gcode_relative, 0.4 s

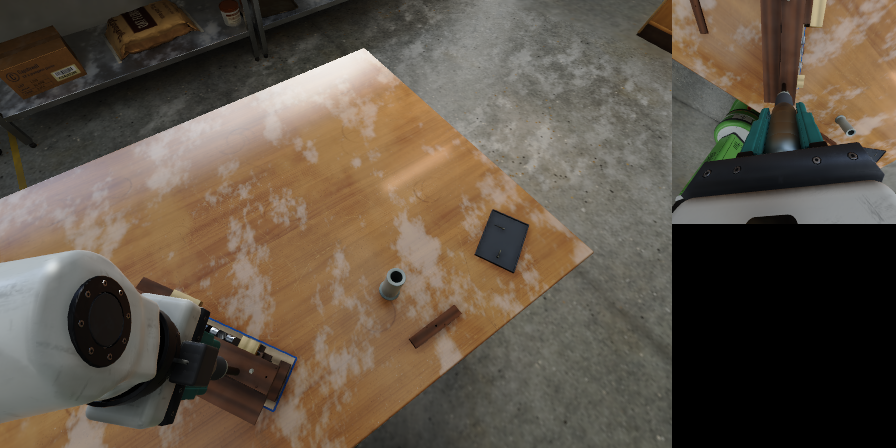R 552 337 324, 0 2 -100, 96 -29 0, 34. Base. Head -8 62. Camera 506 186 711, 47 -7 -88, -14 -99 0

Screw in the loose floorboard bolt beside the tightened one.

G91 G1 X-1.0 Y0.5 Z2.3 A0.0 B0.0 C0.0 S0.3
